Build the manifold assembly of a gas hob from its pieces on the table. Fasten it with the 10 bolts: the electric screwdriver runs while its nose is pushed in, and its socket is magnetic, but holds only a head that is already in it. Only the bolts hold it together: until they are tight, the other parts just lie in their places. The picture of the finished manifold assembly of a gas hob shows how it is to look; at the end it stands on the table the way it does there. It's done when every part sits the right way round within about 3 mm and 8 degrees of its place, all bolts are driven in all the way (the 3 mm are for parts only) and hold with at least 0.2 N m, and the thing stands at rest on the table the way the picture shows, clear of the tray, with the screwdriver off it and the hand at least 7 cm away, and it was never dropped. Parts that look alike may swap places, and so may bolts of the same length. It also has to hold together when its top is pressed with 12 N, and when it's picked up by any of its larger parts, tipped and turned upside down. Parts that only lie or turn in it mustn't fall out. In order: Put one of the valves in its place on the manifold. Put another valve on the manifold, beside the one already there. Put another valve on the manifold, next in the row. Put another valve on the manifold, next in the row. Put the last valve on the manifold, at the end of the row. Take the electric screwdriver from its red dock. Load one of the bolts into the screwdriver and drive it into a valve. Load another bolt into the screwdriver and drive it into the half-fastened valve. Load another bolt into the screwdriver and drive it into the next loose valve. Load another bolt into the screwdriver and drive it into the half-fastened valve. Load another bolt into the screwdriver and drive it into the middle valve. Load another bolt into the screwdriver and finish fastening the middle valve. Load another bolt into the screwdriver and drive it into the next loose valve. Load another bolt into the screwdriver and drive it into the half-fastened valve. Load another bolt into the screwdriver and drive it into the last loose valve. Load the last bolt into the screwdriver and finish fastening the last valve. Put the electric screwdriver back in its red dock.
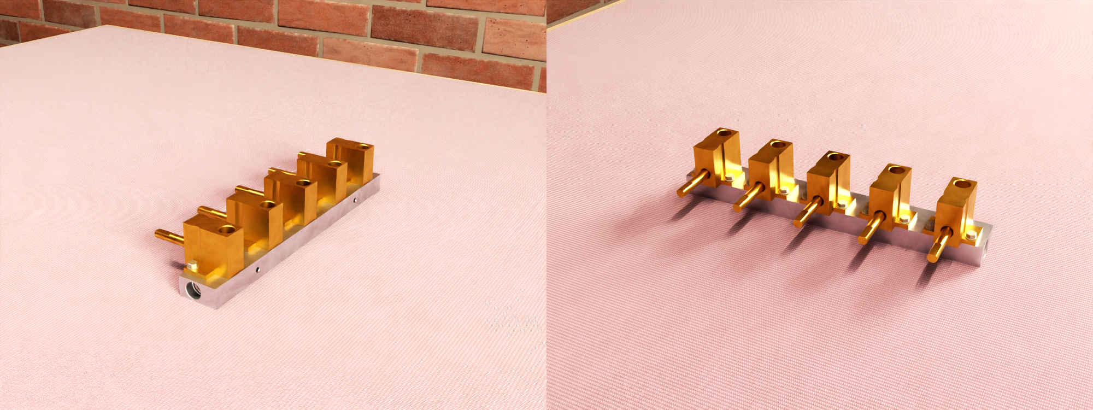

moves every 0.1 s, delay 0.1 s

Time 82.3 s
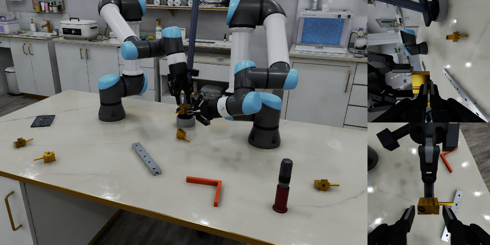C523 R502614563519593468435487425055 L508620556427535558519593468003

R501505498
hold
R500501500
R500500500500500500460
R500500500500500500460
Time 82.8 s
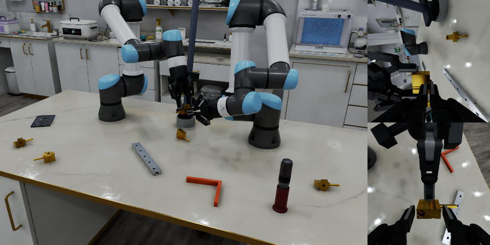C523 R502615562519593468435487425055 L508620556427535558519593468003

R500500500500500500460
R500500500500500500490
R500500500500500500490
R500500500500500500490
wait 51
L500500500500500500514
L500500500500500500512
hold
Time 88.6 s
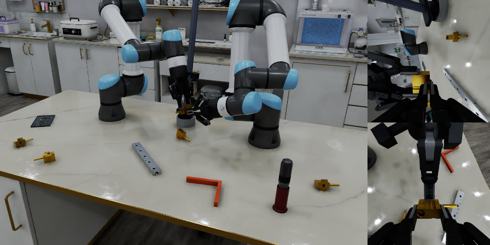C523 R502616562519593468435487425042 L508620556427535558519593468021

hold
L501500499
L504498496
L508496492
L514495487498500500500
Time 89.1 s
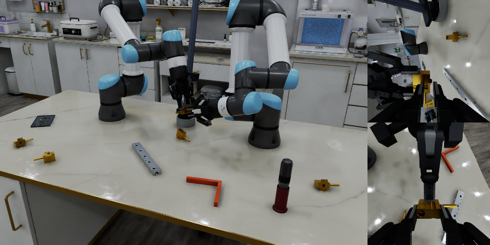C523 R502616562519593468435487425042 L509619555426535558519593468018

L519496482496500501505
R498500500500501500500 L522498477492500502500
R496502499 L523501474489500502500
R491505498501502501500 L522506473486501502500
R486508498503503501500 L523511472483501502500
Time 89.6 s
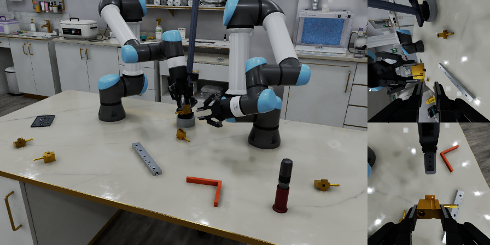C523 R501616562519593468434488426042 L521618543425541552517588455023

R481510499503504502500 L524513473481500501500
R477510499503504502500 L525513474480500500505
R475510499504505502500 L527513475481501499500
R476510500504505502500 L528512474481501499500
R475510499504505503500 L531512473481501498500
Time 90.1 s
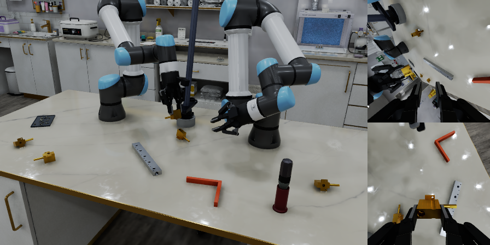C523 R489622561514595473429490431042 L534625529424554536514568428028

R475510499504505503500 L533511473481502496505
R477509501505505502500 L533510475482502495500
R477509502505505502500 L534510475481502495504
R476509503504505502500 L537511477481502494500
R475508503504505502500 L539511479482502492503
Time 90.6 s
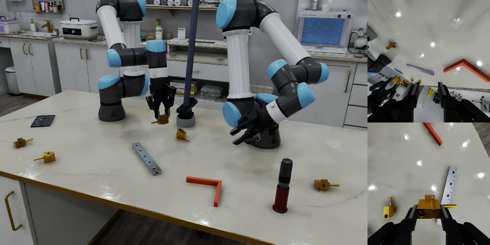C523 R476628562508598480423493437042 L553631515429568517515538409036

R475507503504505502500 L541510480483502491500
R477508504505505502500 L543509482484502490503
R477510505505506502500 L544507485484503489500
R478510506505506502500 L545505488484503488503
R478510507505505502500 L548505488485503487500
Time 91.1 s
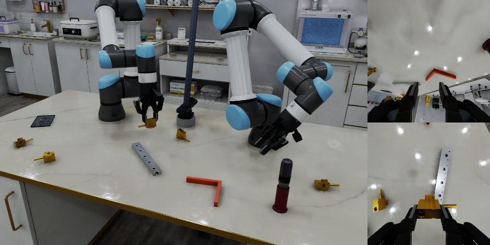C523 R463633564504599488417496445042 L576635505441581497513506401044

R478511508505505502500 L550505488486503487504
R478511509505506501500 L552504491488503486500
R478510509505506501500 L554501495489503484503
R482510507504504501500 L553500497489503484500
R487512504503503501500 L552500499490503483503
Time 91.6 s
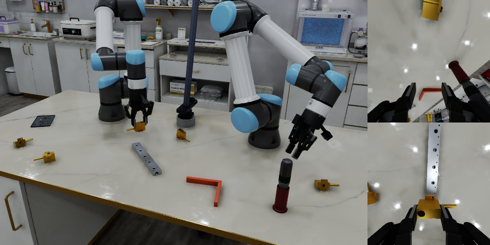C523 R451639568501600497412500453042 L604637501462590480506480402050

R492514503502502501500 L550500501492503483500
R496514502501501501500 L548503503494502484503
R498515500 L540509501496502486500
R500516499 L531516497497501488500
R500515499 L517522495498501492500
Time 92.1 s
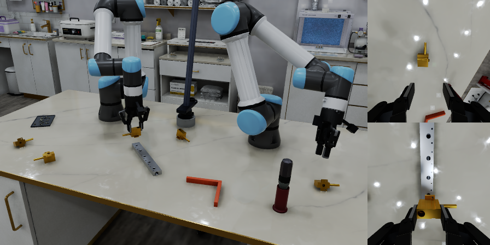C523 R448648569500600500411500455042 L628639501485594470494468405055

R500512500500500500500 L506524495499500496500
R500509501 L501520495
R500505500 L498514495500500498500
L498508497
R500500500 L499503500
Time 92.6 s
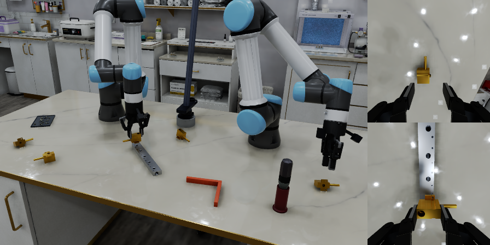C523 R448653569500600500411500455042 L631649498490595469491468406055

hold
hold
hold
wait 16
R500501500
R500503501
